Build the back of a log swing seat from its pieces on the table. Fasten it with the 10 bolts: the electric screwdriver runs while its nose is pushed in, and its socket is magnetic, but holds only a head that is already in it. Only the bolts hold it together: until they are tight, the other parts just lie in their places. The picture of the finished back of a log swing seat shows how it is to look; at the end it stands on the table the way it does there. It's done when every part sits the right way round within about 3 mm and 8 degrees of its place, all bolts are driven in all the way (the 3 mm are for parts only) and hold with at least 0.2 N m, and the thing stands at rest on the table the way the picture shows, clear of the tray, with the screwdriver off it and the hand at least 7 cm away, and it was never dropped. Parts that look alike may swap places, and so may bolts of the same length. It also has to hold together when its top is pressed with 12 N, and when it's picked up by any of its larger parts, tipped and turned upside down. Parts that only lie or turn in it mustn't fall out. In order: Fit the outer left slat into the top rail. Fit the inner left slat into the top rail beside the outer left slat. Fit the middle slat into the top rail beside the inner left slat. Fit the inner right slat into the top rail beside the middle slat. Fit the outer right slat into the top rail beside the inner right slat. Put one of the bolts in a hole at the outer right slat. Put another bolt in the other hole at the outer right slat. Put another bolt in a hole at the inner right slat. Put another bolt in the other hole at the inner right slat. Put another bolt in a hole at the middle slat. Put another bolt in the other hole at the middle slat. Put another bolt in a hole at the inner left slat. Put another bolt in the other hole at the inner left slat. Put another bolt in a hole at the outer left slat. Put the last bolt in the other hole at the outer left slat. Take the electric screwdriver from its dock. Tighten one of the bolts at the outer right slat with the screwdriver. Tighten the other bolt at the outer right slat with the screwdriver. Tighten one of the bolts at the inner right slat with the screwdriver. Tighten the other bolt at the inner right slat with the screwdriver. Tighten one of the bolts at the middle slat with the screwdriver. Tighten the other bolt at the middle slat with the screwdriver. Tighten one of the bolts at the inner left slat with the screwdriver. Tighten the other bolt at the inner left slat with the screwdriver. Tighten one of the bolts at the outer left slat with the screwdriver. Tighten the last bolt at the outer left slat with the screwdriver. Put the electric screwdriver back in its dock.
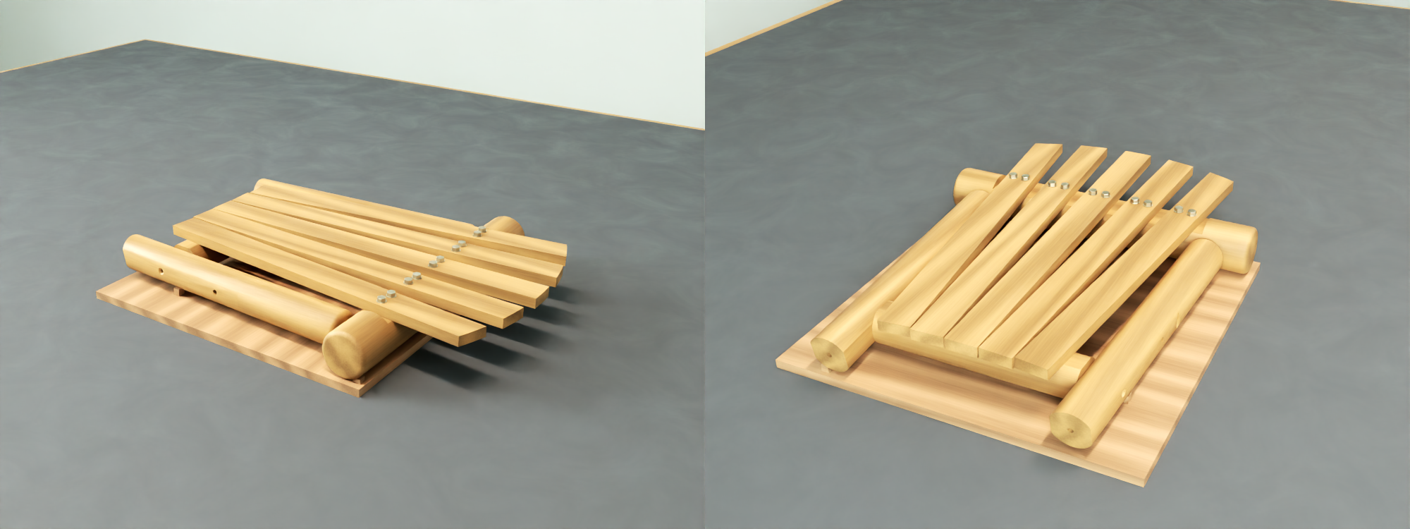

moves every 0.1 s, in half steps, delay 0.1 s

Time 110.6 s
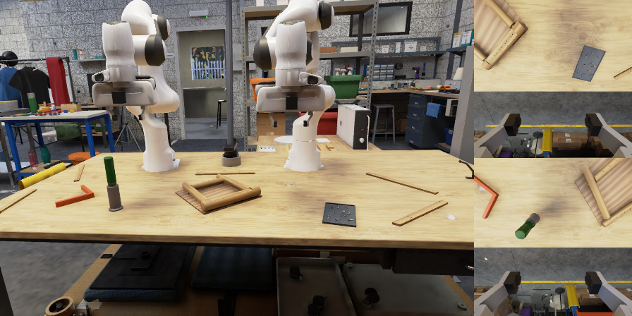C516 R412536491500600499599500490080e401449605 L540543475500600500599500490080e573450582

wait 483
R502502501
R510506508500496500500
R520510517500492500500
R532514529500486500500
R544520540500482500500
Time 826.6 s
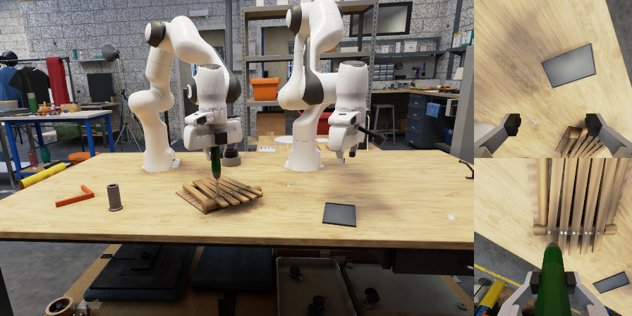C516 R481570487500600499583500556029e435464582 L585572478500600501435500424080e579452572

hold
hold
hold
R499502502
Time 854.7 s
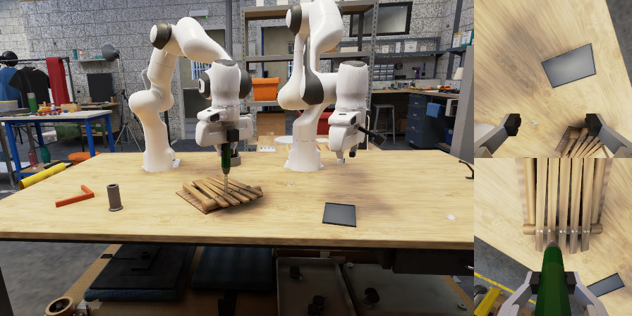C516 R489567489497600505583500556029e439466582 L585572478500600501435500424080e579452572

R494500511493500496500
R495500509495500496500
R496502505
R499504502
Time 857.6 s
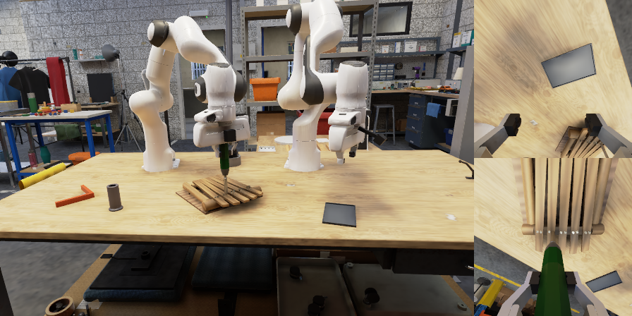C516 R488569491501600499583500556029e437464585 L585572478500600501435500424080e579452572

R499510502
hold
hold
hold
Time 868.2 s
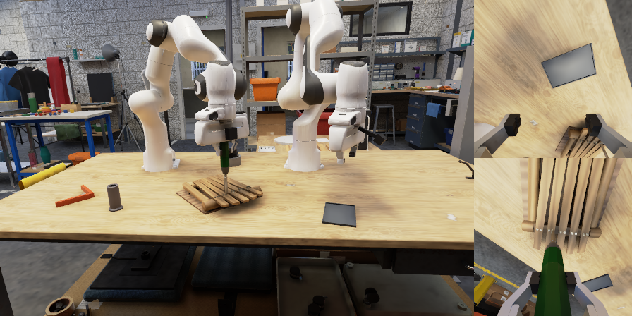C516 R488567491500600500577500564029e436463584 L585572478500600501435500424080e579452572

R533498488513512511500
R533500490513510511500
R525502493510506508500
R514500496505504504500
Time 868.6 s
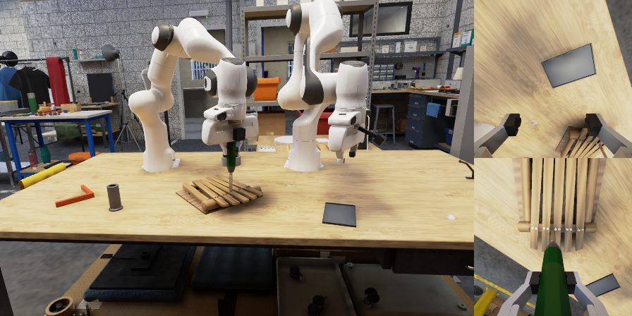C516 R495566489493599509582500558029e442469580 L585572478500600501435500424080e579452572

hold
hold
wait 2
R502498501
hold
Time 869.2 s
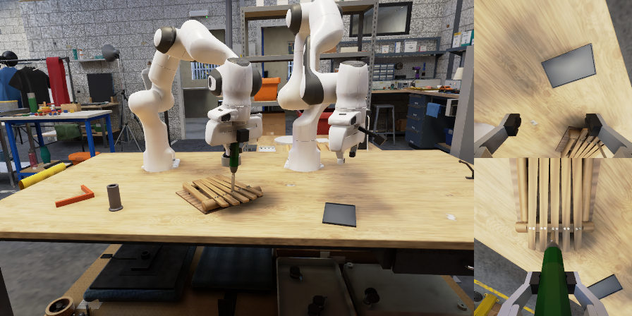C516 R496566489492599512583500556029e444471579 L585572478500600501435500424080e579452572

hold
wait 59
R497500501
R494502504
R496504507
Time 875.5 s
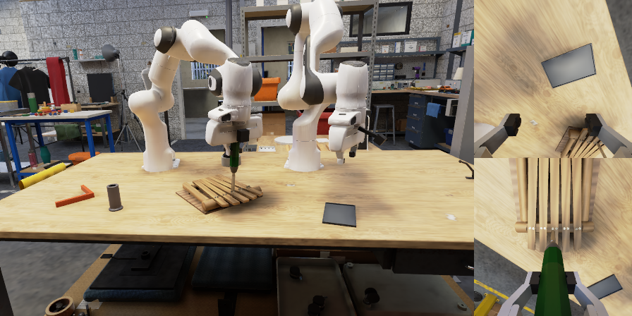C516 R496566489492599512583500556029e444471579 L585572478500600501435500424080e579452572

R498502506e504500508
R499502504
hold
R497500501
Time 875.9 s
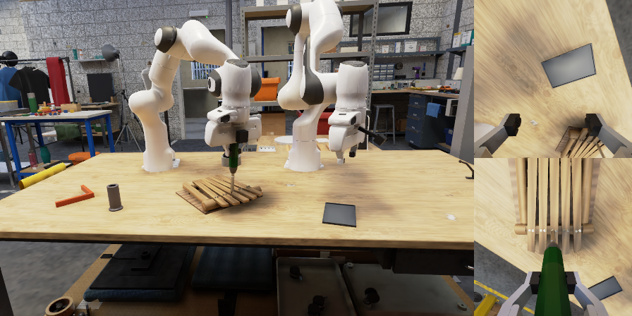C516 R496567490492599512583500556029e444471580 L585572478500600501435500424080e579452572

hold
R499500502
R499500502
R499500504498500499500
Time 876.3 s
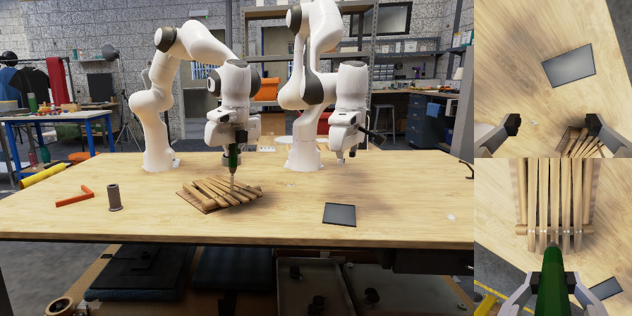C516 R495567490492599512583500556029e444471580 L585572478500600501435500424080e579452572

R496500505497500497500
R494500506495500496500
R493500508493500496500
R494500511491500495500
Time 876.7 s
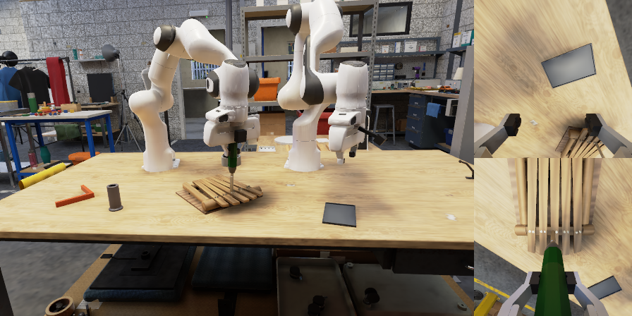C516 R495567491493599510583500556029e443469582 L585572478500600501435500424080e579452572

R492500512492500493500
R490500511492500493500
R491500510493500496500
R496500507495500496500
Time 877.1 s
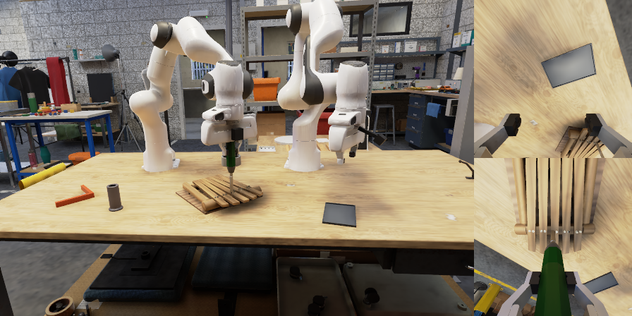C516 R493567494499600502583500556029e439465585 L585572478500600501435500424080e579452572

R496502505497500497500
R499504502498500499500
R499506502
R500506500
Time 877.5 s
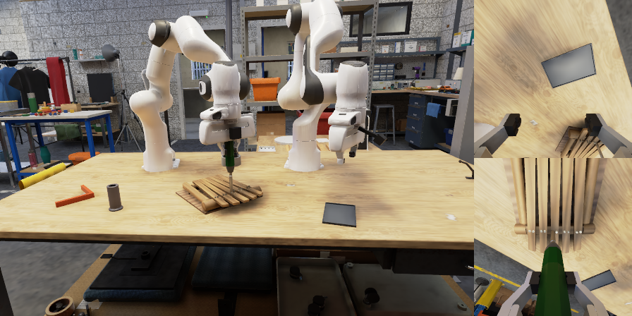C516 R492567495501600499583500556029e437463586 L585572478500600501435500424080e579452572

R500506500
hold
hold
hold
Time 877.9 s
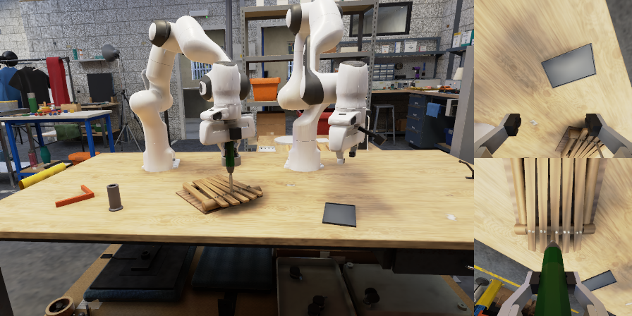C516 R492568495501600499583500556029e437463586 L585572478500600501435500424080e579452572

hold
hold
hold
hold
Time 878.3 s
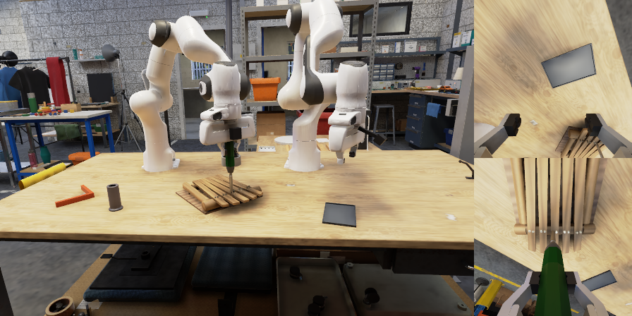C516 R492568495501600499583500556029e437463586 L585572478500600501435500424080e579452572

R500506500
R500508500
R500510500
hold
